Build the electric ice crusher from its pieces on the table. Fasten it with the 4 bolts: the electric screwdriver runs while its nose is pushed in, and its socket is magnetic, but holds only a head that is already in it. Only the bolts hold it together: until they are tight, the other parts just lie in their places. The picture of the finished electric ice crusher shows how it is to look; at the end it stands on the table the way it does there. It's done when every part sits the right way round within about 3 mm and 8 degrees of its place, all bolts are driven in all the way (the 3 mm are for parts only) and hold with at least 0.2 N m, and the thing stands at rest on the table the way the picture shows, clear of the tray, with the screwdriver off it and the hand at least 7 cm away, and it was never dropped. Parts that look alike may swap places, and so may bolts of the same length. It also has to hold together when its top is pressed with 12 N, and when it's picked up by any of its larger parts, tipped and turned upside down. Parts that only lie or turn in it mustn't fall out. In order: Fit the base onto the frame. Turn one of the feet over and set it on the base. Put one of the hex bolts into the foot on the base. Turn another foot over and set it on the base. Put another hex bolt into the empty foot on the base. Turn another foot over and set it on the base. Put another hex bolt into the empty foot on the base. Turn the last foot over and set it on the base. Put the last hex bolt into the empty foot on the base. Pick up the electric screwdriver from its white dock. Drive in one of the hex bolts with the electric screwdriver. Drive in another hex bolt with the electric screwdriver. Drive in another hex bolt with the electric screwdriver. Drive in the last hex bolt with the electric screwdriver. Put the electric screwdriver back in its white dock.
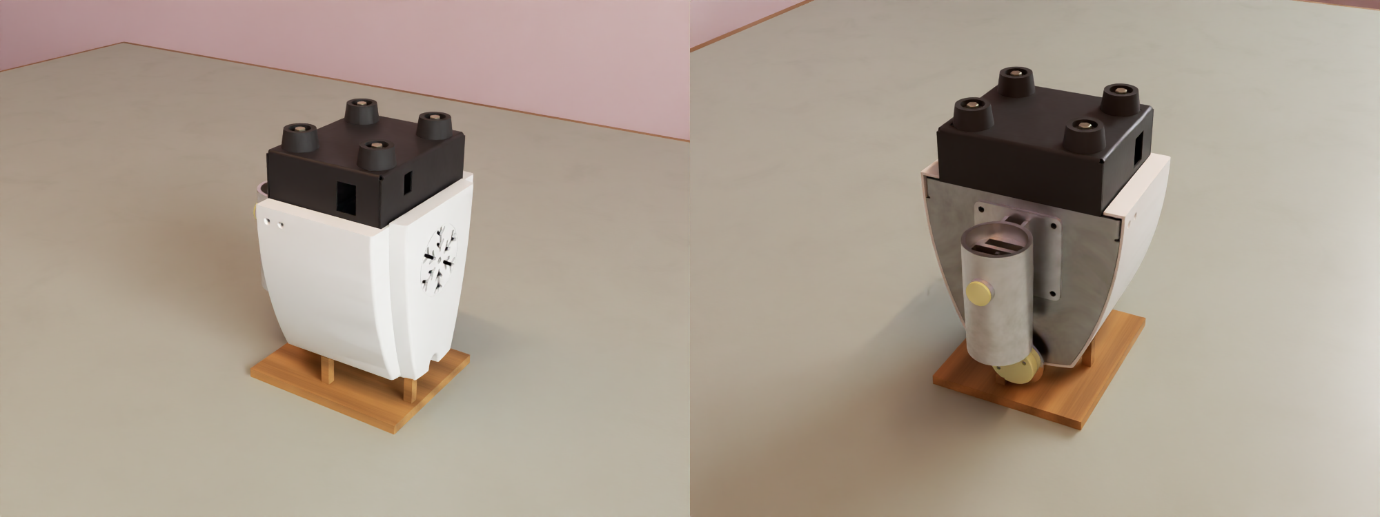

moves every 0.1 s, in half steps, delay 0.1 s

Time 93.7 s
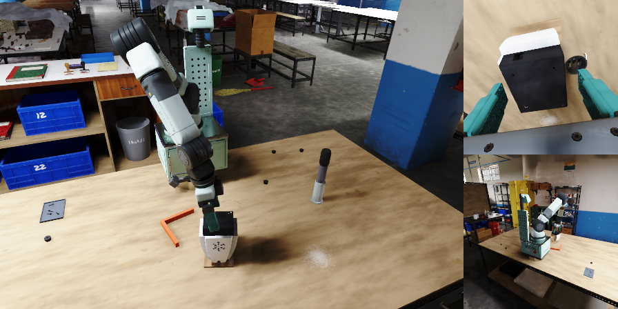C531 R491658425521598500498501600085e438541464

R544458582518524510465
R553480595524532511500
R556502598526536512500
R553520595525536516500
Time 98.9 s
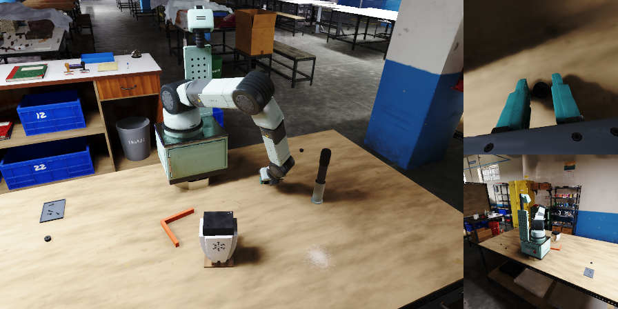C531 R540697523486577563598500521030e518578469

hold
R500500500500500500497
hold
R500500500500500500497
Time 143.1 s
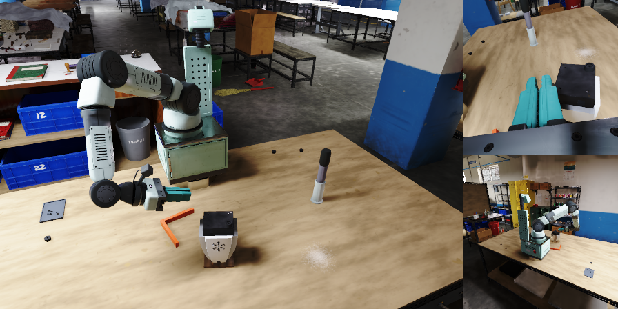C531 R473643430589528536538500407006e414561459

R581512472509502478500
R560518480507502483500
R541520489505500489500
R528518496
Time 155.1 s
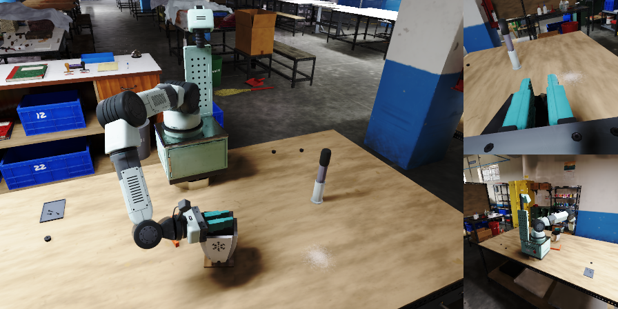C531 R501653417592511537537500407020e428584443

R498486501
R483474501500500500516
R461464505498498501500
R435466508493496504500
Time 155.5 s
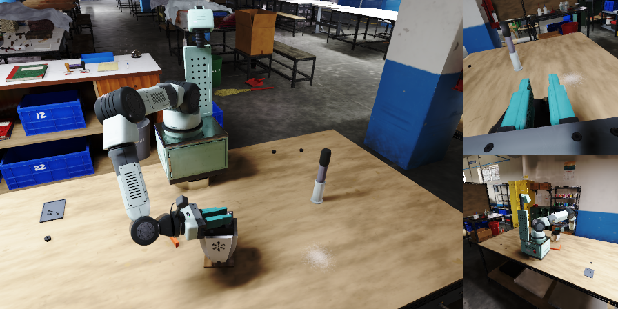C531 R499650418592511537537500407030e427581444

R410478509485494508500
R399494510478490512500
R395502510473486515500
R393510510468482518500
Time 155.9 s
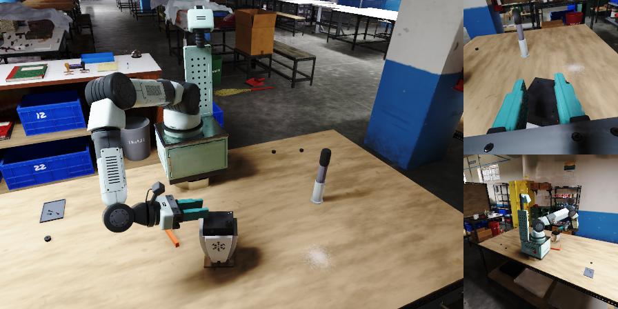C531 R480646420589523540543491410036e421573449

R395516509468478518500
R395520509468476518500
R395524509470476518500
R395526509470474518500
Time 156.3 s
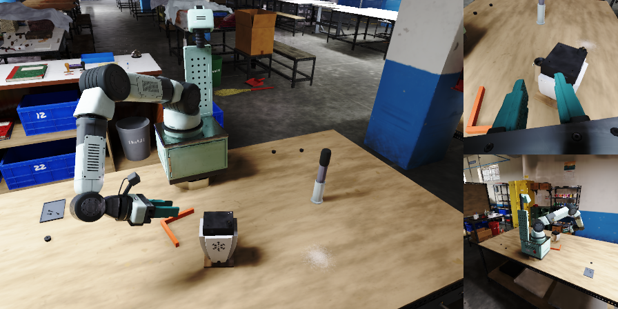C531 R458649422578543545557478421036e416568453

R397528511472472517500
R397530511474470517500
R399532510476468516500
R402532508478466517500
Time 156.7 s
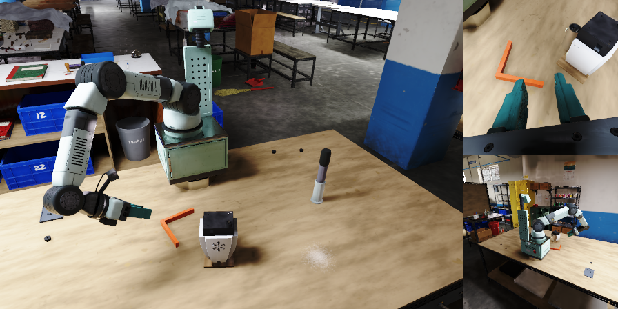C531 R436655424562561549575472440036e413566456

R402532508481466515500
R399534510481466515500
R399536510483464516500
R399536510485462516500e485514502
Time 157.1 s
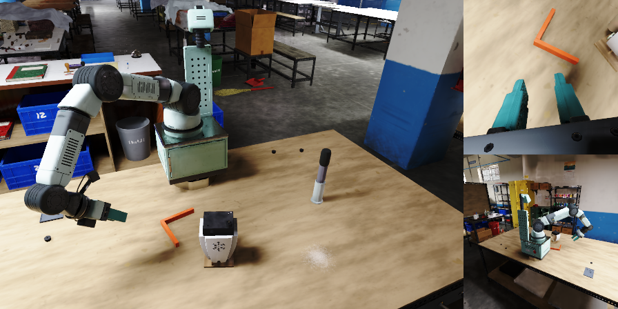C531 R415662426543574552589473464036e410568457

R401536510489462516500
R401536510492462514500
R404534507492462514500
R402536508494460515500
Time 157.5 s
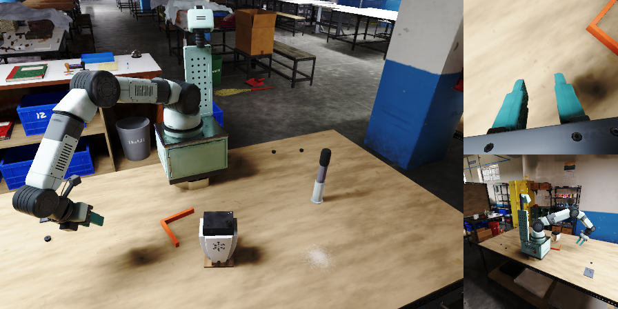C531 R394670428520581555598481492036e408572457

R403538509498460514500
R402540508500460515500
R403540509502460515500
R405540511504460516500
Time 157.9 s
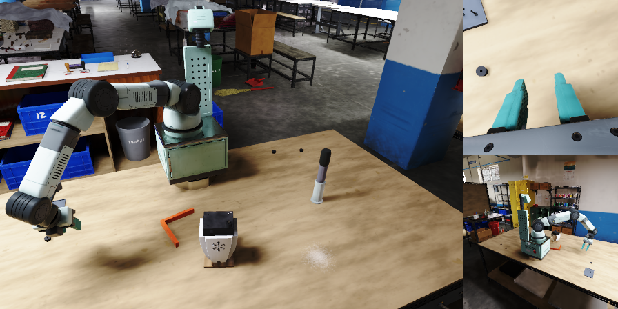C531 R373677430496583556597491521036e406578455

R407542510506460514500
R415542512507464512500
R432536511507470511500
R452530509506478508500
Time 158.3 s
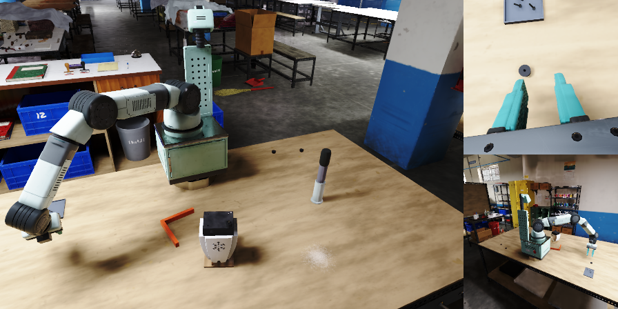C531 R355686433474579555589498545036e404586454

R469524507504486507500
R481518507
R490510505499498502500
hold
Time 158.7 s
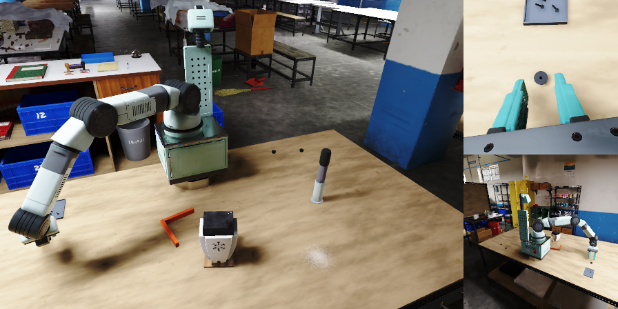C531 R349690435466577555585500553036e403591453

hold
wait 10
R499502502
R499504504
R496508507
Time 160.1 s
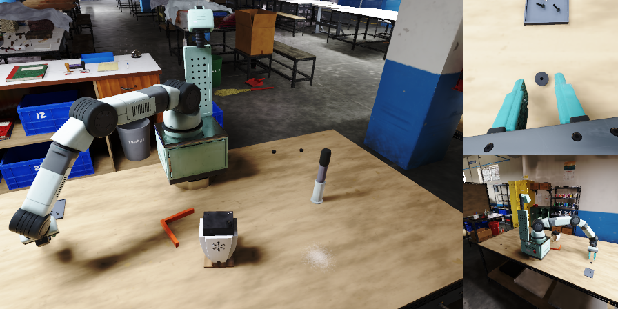C531 R349691435466577554585500553036e403592453

R495512509
R493516510
R492518512
R492516512
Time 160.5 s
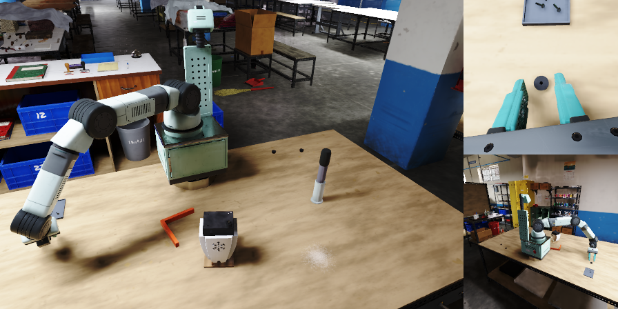C531 R347693437466577554585500553036e402593454

R495514511
R496510507
R496506505
R497504503
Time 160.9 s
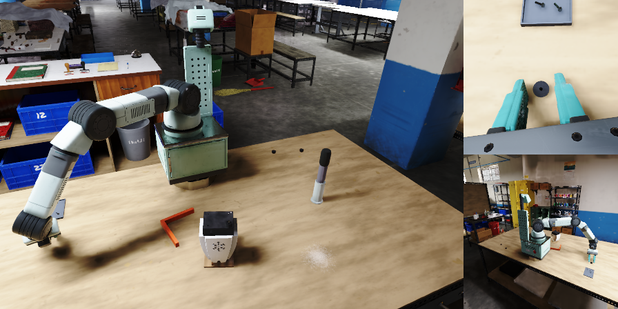C531 R346696439466577554585500553036e401594454

hold
hold
R500500500500500500497
R500500500500500500496
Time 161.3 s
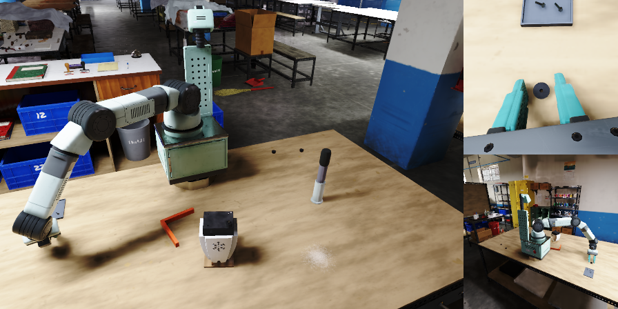C531 R346696439466577554585500553036e401595454

R500500500500500500509
R500500500500500500497
hold
hold
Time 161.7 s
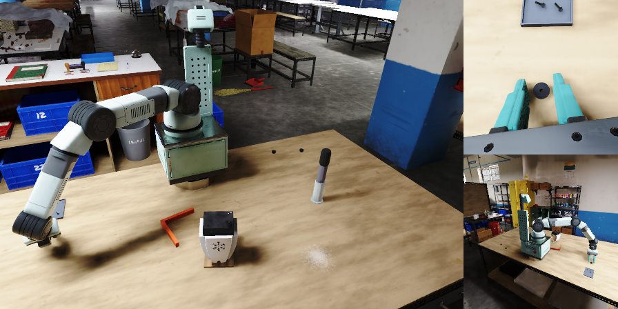C531 R346696439466577554585500553032e401595454

R500500500500500500497
hold
R500500500500500500497
hold
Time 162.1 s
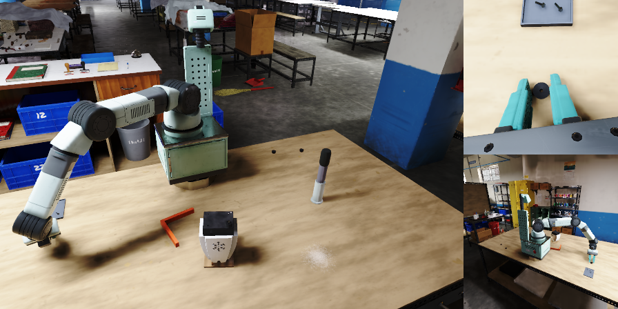C531 R346696439466577554585500553023e401595454

R500500500500500500497
hold
R500500500500500500497
hold
hold
R500500500500500500496
R500500500500500500509
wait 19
R502492501
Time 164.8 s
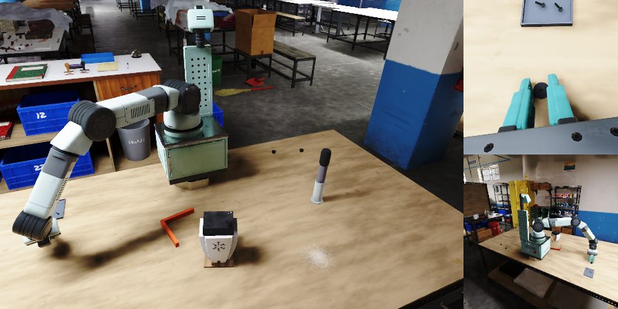C531 R346696439466577554585500553021e401595454

R504482499
R521468498e505462504
R545458497
R571456494497500497500
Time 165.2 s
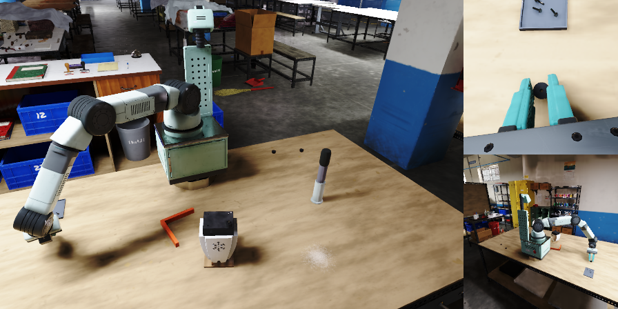C531 R349692439466577554585500553021e402591455

R592464492492500493500
R605474491488500490500
R609482491486500490500
R609488491485500487500
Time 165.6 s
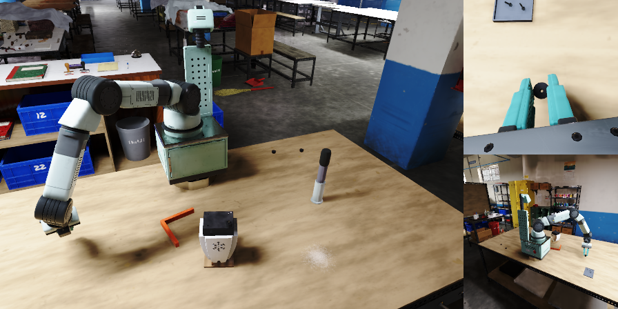C531 R368685437469582549585500553021e409575454

R607490490483500487500
R607490490483500489500
R612492489483500489500
R611494491483500487500
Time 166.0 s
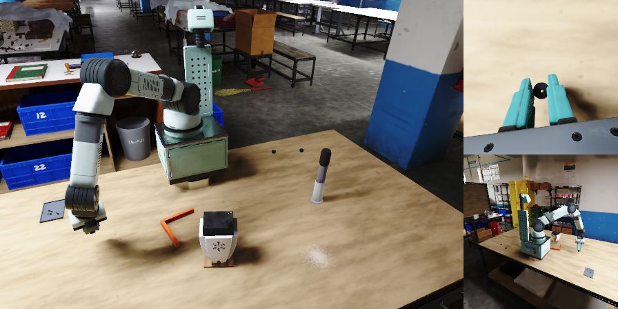C531 R391683435475589538584500554021e417563455

R611496491483500487500
R612496489483500489500
R610498489484500489500e534474504
R608500488484500489500
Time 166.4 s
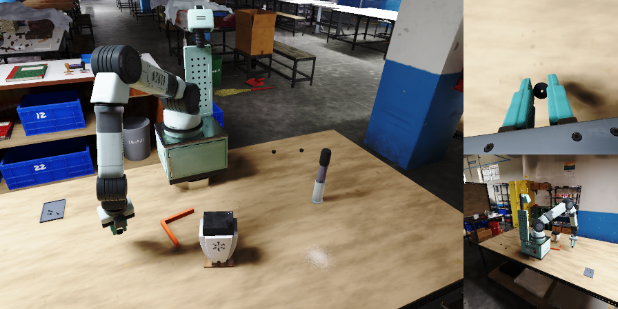C531 R414682433483595527584500554021e425555457

R610502489483498489500
R610504489483500489500
R607506490483500487500
R605514491483500487500
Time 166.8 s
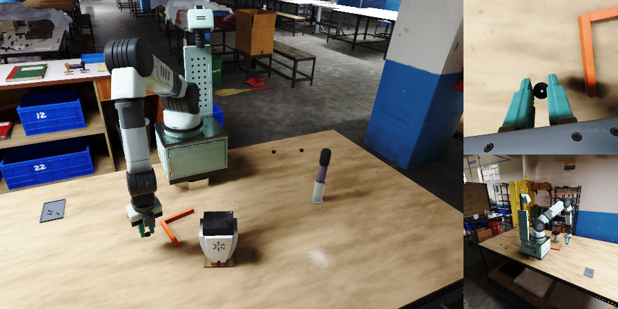C531 R437682431490598515584500554021e434551457

R603520491483498489500
R584528492486498492500
R561534491488500492500
R538534492492500493500
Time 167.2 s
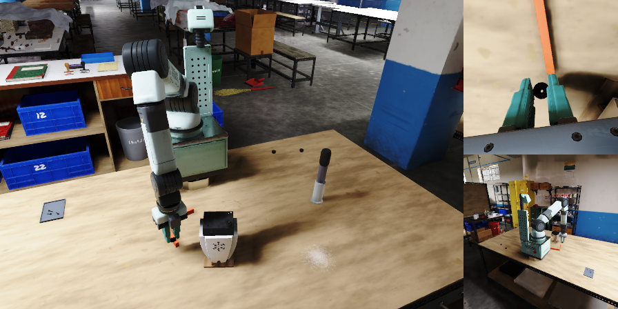C531 R456687429498600504584500555021e446552454

R519528493495500496500
R509518497
R503510497
R501504498
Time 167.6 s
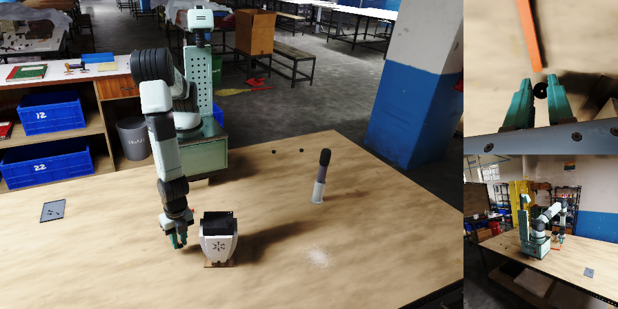C531 R460692428500600500584500555021e451556451

hold
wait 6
R499502502
R497506503
R496508507
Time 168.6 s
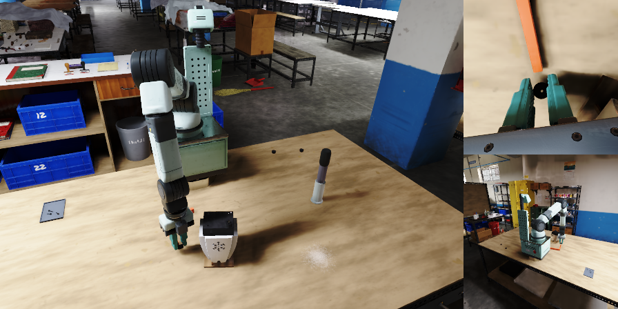C531 R460693428500600500584500555021e451556451

R493506508
R493504508
R493502508
R493500510
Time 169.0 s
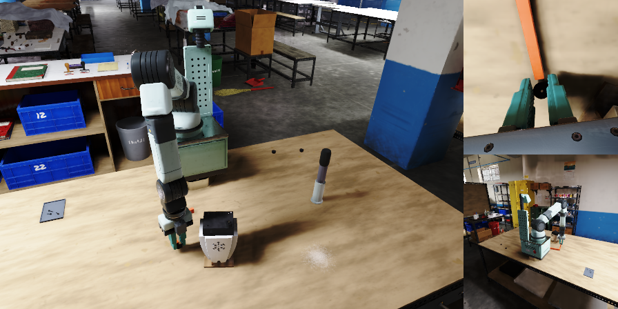C531 R459694429500600500584500555021e451557450

R493498508
R493498508
R493498508500500500500
R495498509
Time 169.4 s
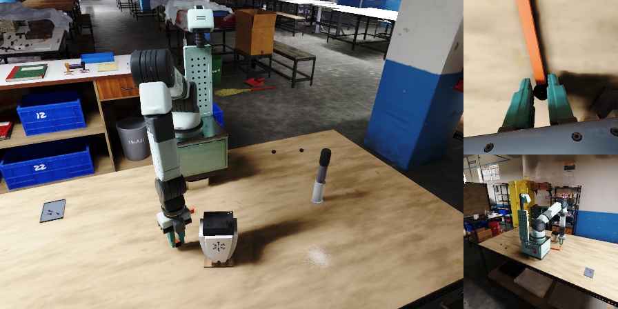C531 R458694431500600500584500555021e451556451

R495498509
R495498509
R493500508
R493504508
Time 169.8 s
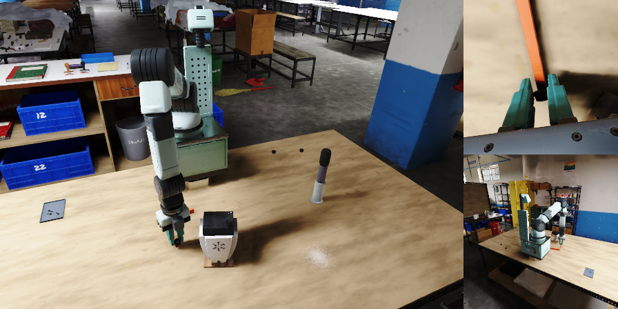C531 R457693433500600500584500555021e451556451

R493506508
R495504509
R496504507
hold
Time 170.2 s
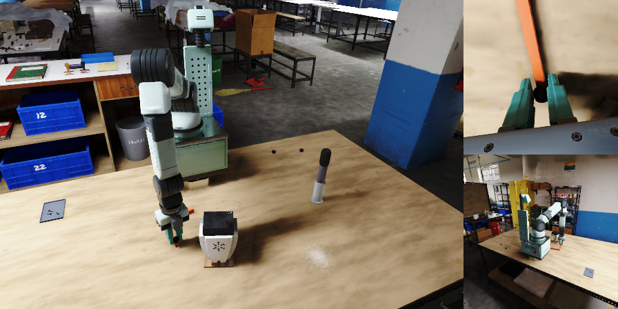C531 R456694435500600500584500555021e451556451

R497502503500500500514
R499502504500500500508
hold
R500500500
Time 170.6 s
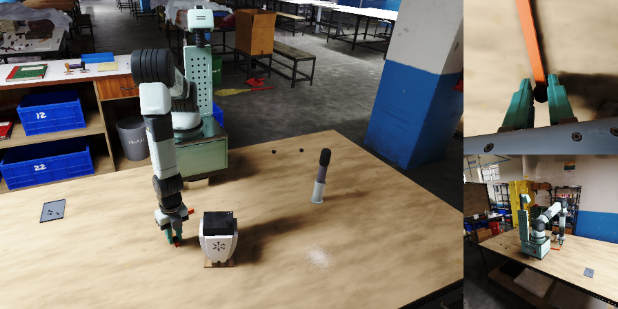C531 R455695435500600500584500555028e451556451

hold
R500496500
R502494501
R500494500
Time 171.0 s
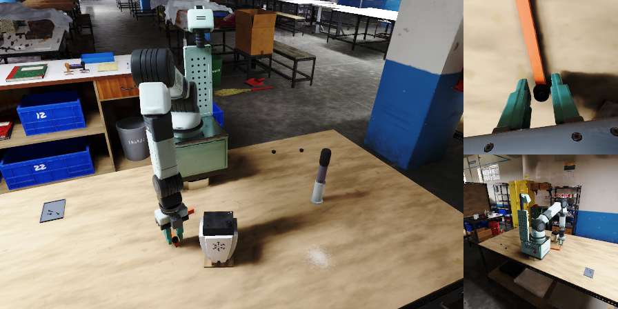C531 R455694435500600500584500555029e451556451

R500496500
hold
hold
R500500500500500500497
R500500500500500500496
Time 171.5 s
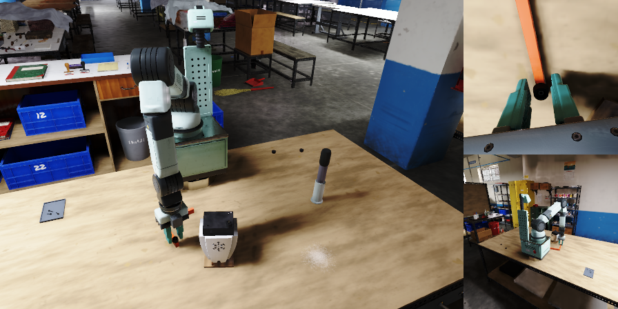C531 R455694435500600500584500555029e451555451

R500500500500500500509
R500500500500500500497
hold
R500500500500500500497
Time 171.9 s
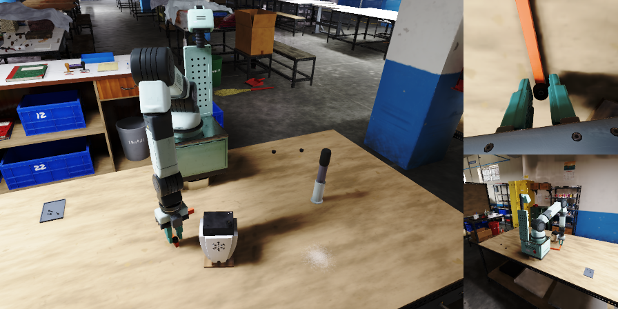C531 R455694435500600500584500555023e451555451

hold
R500500500500500500497
hold
hold
R500500500500500500496
R500500500500500500509
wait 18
R501498498
R501490498
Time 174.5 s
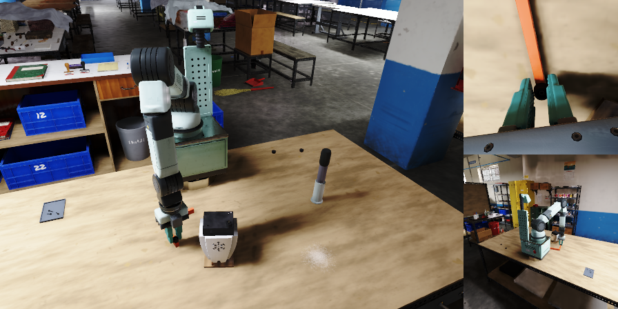C531 R455694435500600500584500555020e451555451

R501478498
R504458499500502500500
R509440497500508500500
R517426491500522500500
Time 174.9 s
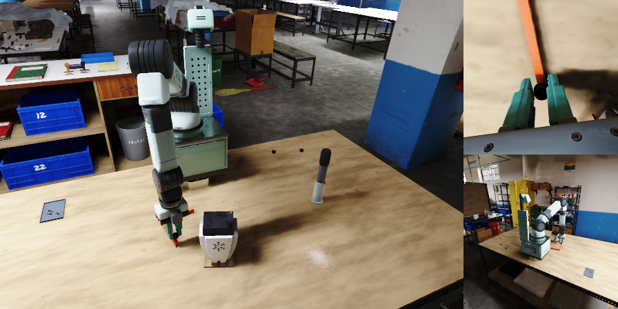C531 R456687435500600500584500554020e449551454

R522420488500536500500
R532418482500550500500
R538422478502558499500
R545428474502560499500e518464537
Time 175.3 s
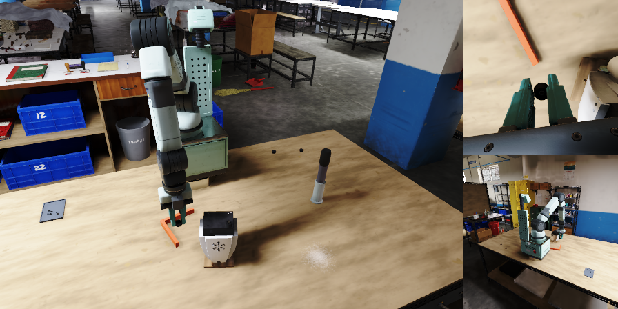C531 R461671432500600500596501528020e450539464

R552430472500562500500
R557436471500564500500
R560442468500564500500
R560452468500560500500
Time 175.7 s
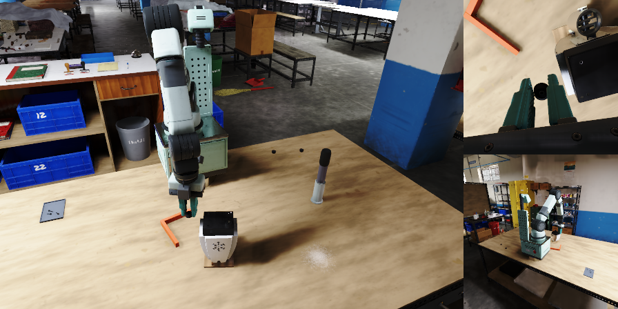C531 R472656426500600500598500482020e456533471

R560460466500558500500
R553480470500550500500
R542498477500540500500
R525512487500526500500
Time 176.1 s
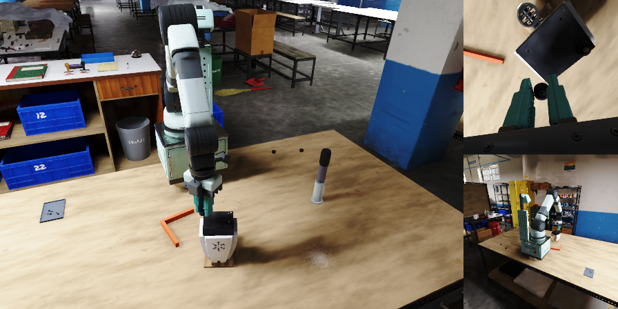C531 R484650419500600501584500446020e465532473

R511516493498514499500
R502512499
R500508500
hold
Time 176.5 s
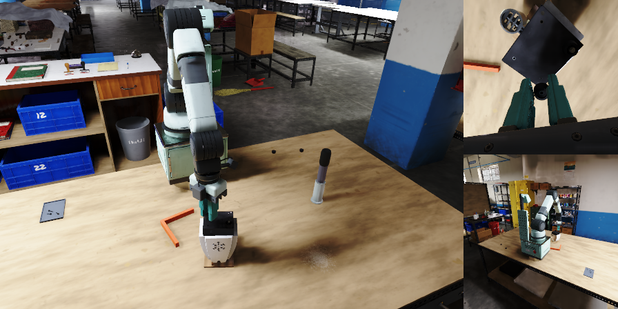C531 R486652418500600500579500438020e469534471

hold
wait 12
R500502500
R499506502
R501512502
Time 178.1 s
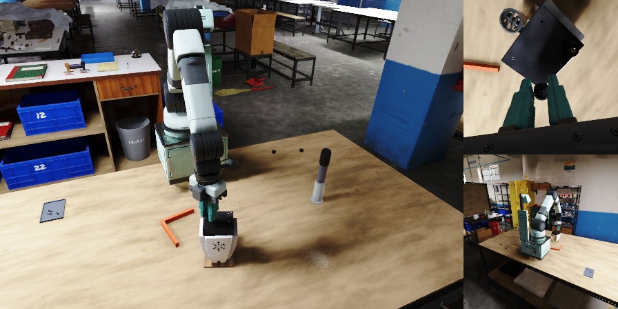C531 R486653418500600500579500438020e469535471

R501518502
R500522500
R500522500
R500518500
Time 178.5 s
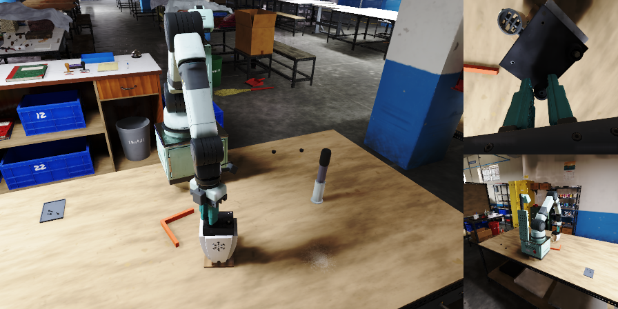C531 R486657418500600500579500438020e469536469

R500514500
R501510498
R501506498
hold
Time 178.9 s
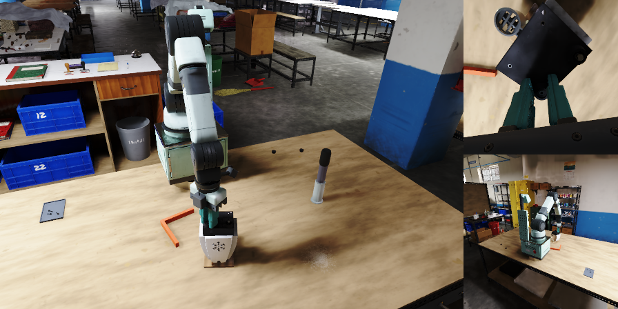C531 R486660418500600500579500438020e470538467

R500502500
hold
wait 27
R500500500500500500514
R500500500500500500510
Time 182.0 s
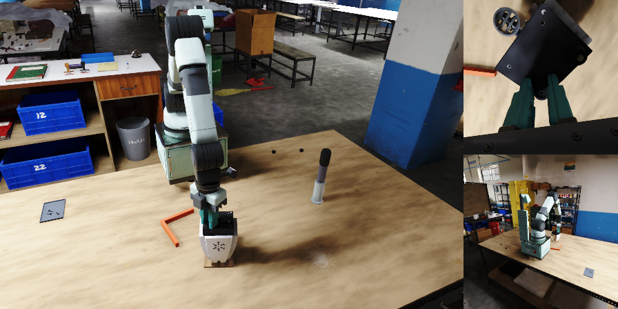C531 R486660418500600500579500438020e470538467

hold
hold
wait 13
R498496499
R496486501
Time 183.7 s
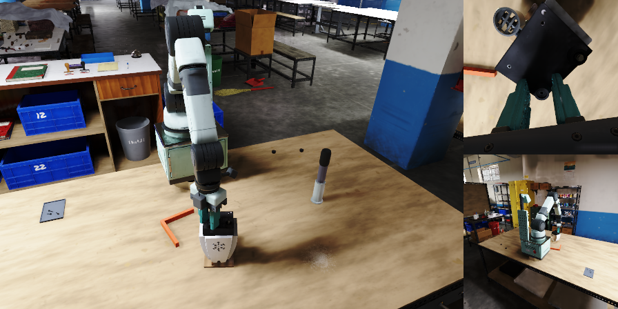C531 R486660418500600500579500438030e470538467

R486474504
R465464513500502500500
R440464520501506498500
R419472528499512498500
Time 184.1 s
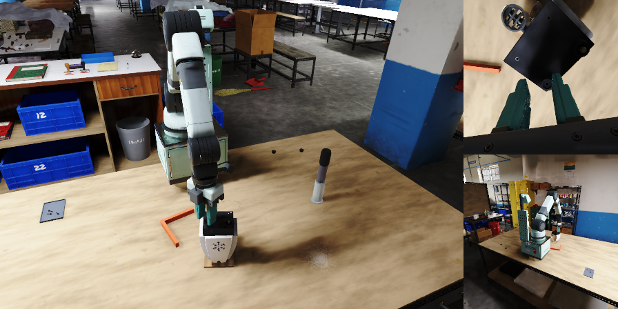C531 R483655419500600500579500438030e467535470

R403482532497520495500
R398496534496526493500
R396506534496530493500
R400512535498530493500
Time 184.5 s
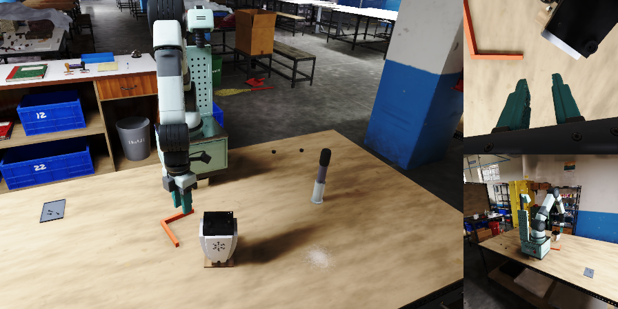C531 R464651425504600497570496428030e456528477

R400514535498532491500e427494514
R402518536497530491500
R400520535497530491500
R400522535498532491500
